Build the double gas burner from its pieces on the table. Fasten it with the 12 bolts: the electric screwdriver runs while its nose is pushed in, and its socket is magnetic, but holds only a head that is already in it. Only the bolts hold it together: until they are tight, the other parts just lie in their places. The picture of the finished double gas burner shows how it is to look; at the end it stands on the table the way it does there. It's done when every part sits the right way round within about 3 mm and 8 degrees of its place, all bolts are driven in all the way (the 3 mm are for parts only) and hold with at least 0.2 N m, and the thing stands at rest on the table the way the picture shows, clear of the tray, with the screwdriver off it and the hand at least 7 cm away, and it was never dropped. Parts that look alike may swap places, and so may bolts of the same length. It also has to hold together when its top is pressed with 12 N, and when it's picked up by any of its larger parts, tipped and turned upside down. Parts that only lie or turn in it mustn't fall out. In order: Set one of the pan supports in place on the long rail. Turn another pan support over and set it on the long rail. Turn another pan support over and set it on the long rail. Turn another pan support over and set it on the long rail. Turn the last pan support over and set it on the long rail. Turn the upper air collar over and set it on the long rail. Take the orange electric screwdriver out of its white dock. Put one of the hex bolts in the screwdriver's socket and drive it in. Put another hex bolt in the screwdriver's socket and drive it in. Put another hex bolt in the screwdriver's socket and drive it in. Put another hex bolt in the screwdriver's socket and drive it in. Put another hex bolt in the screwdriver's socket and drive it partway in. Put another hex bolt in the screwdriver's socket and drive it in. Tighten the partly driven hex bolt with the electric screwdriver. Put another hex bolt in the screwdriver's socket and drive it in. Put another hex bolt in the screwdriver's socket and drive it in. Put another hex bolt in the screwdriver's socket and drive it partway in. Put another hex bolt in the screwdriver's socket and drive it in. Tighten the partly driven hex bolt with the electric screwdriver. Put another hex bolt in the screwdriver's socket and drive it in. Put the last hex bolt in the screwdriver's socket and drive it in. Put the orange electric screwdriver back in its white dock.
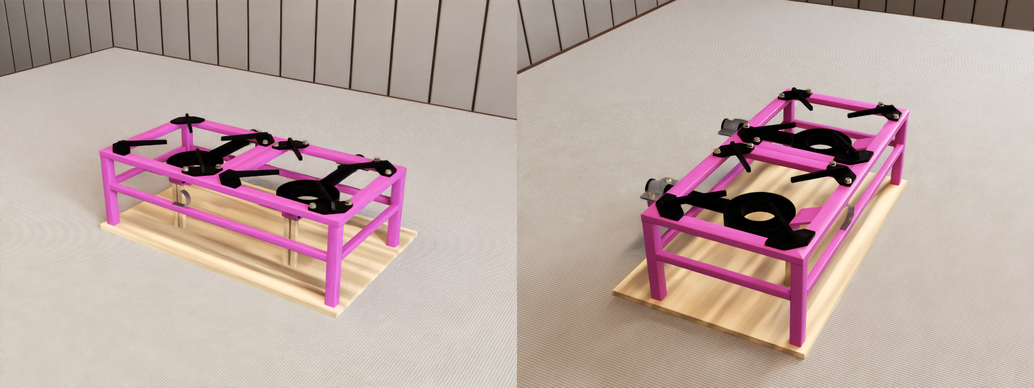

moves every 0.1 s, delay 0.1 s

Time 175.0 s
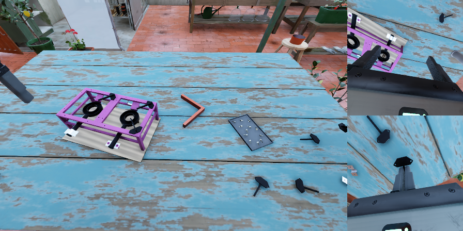C550 R645597318501600500537500593002e623529251 L398554307499600501400500499110e367521245 E500550

R456472497499485501500 L539489511
R457473498500485501500 L532491510
R457473499500486500500 L524494507
R456472498499486501500 L516496504
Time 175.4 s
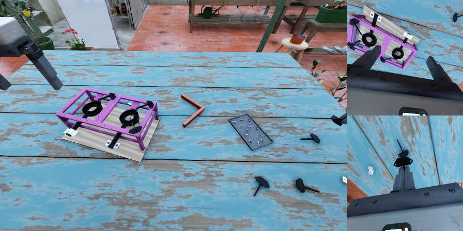C550 R631586316501600500516500599002e628528244 L420550313500600500400500500110e375514259 E500550

R455472498499485501500 L508498502
R456473498499485501500
R457473498500485500500e498492510
R457473497500485500500
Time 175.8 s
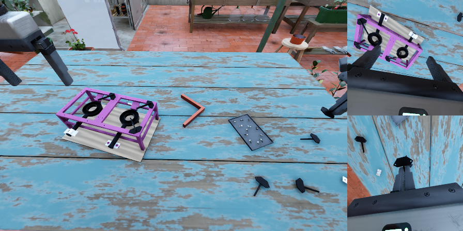C550 R613574316501600500495500600002e628527245 L424549315500600500400500500110e377513263 E500550

R457472497500485501500
R458472498499486501500
R458472499499486501500e493489522
R458473498500486500500
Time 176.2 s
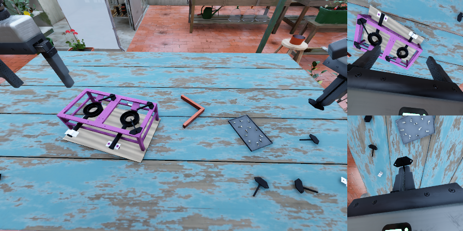C550 R590562315501600500473500596002e622524252 L419549313500600500400500499110e373513261 E500550

R462475499500487500500
R467479500500489500500
R476485500499492501500
R484490500500495501500
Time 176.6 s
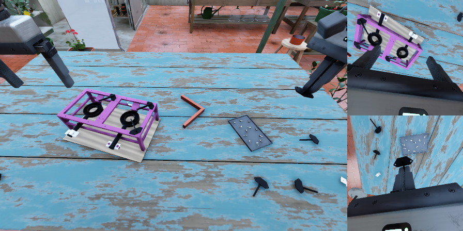C550 R574552314501600501455500589002e618519262 L419550313500600501400500499110e373513261 E500550

R492495500
R498498500500499500500
hold
hold
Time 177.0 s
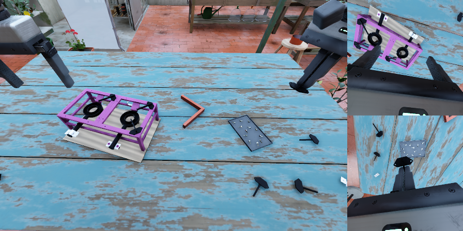C550 R569549314501600500451500587002e617518265 L419550313500600500400500499110e373513261 E500550

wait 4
R499500501 L499500499 B497500503
R496500503500499500500 L497500497500499500500 B492500511
R492500505500498500500 L492500493500497500500 B484500523
R487499508500496500500e492494512 L487500489500496500500 B476499534
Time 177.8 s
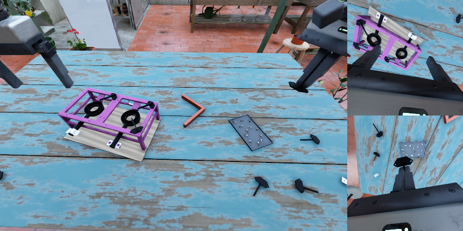C550 R568549315500600500450500586002e616518265 L418550312500600500400500498110e372513258 E500550

R484499510500495499500 L484499486500496500500 B468499543
R483499510501496499500 L485499486500496500500 B462498551
R484500509501496500500 L485499487500496500500 B456498560
R485500509500496501500 L487500488500496500500 B451497567
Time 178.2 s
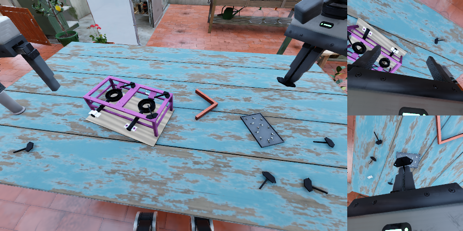C550 R565553319501600500444501583002e615520272 L416554306500600500400500491110e373520251 E500550

R486499508500496500500 L488499489500496500500 B448496572
R488499506501497500500 L490500491500497500500 B445496576
R491500505501498500500 L493500492500498500500 B443496580
R493500503500498500500 L494500493500498500500 B441496581
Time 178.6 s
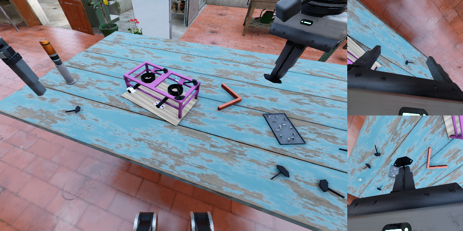C550 R561547324501600500439500579002e614513280 L412548302501600500401501485110e373517246 E500550

R495500502 L496499496 B441495581
R499500501 B443496579
R502500500 L502500501 B445496576
R505500498500501501500 L503501503500501501500 B449496571
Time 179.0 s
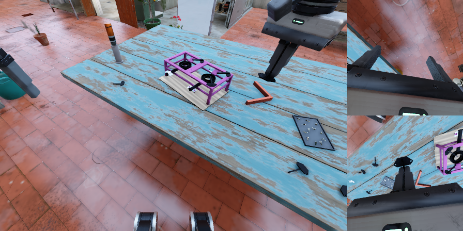C550 R560549323501600500438501578002e613515279 L412550298501600500401501484110e374520241 E500550

R507500496500502501500 L506500505500502501500 B453497566
R510501496500502500500 L509499508500502500500 B458498559
R511501495500503500500 L509500510500502500500 B463499550
R513500493500503500500 L511501510500503500500 B470499541
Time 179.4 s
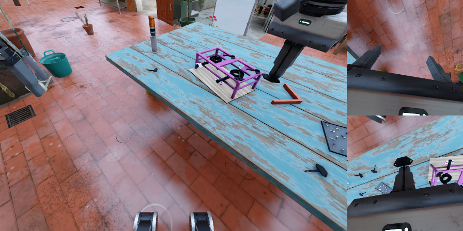C550 R561550323501600500440500580002e613517278 L412551303500600501401500486110e373520247 E500550

R516500491500504500500 L514500512500504500500 B477499531
R517501491500504500500 L515500513499505500500 B485499521
R517500490500505500500 L516500514499505500500 B493500510
R516500490499505500500 L516500514500505500500 B503500503
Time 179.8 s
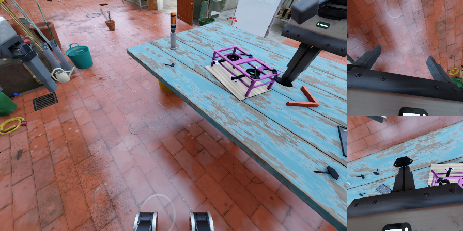C549 R570549321501600501445500583002e620517274 L420550309500600500400500492110e378516255 E500550

R513500491499504500500 L513501512500504500500 B514500500
R509501494 L508501508 B526500500
R504501498500501500500 L504501505500501500500 B537500500
R502500500 L502500503 B547500500
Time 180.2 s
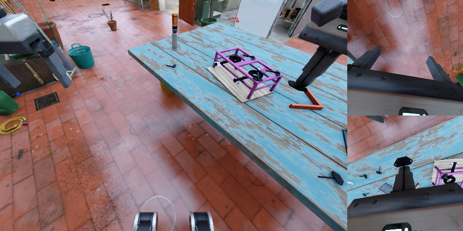C550 R574544319501600500451500587002e621513270 L424545319500600500400500500110e377509267 E500550

B554500500
B560500500
B564500500
B566500500
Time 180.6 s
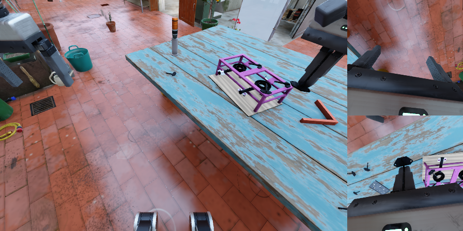C550 R580548319501600500452500587002e627517269 L430549319500600500400500500110e383513267 E500550

B565500500
B561500500
B555500500
L500500499 B547500500
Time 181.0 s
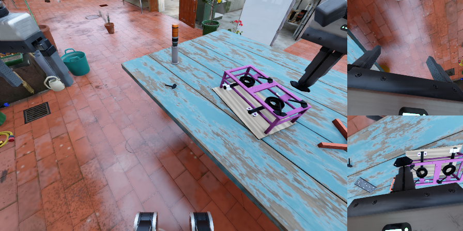C550 R576550320501600500451500587002e623519271 L426551320500600500400500499110e379515267 E500550

R500500499 B538500500
B527500500
B515500500
B505500498
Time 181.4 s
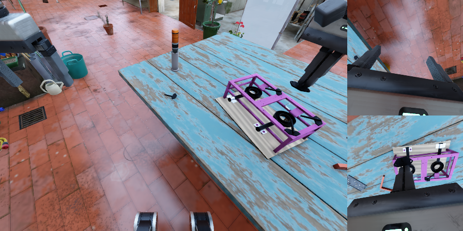C550 R575551315501600500452500588002e622520265 L425552317500600500400500501110e378516265 E500550

R502499497500501500500 L502499500500501500500 B502500491
R506500494500502500500 L507500505500502500500 B505500481
R511500492500504500500 L512500510500503500500 B509500470
R514500489500504500500 L515500512500504500500 B513500460
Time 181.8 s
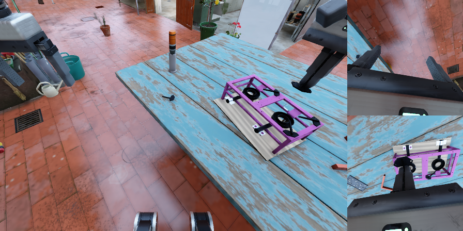C550 R579552318501600500454500589002e625522268 L430553321501600500400501502110e382517271 E500550

R515500487500504500500 L515500511500505500500e510492513 B516499451
R514501488500505500500e507502482 L515500510500505500500 B518499443
R513501489499505500500 L514500510500504500500 B519499436
R511499489500504500500 L513500508501504500500 B521499429
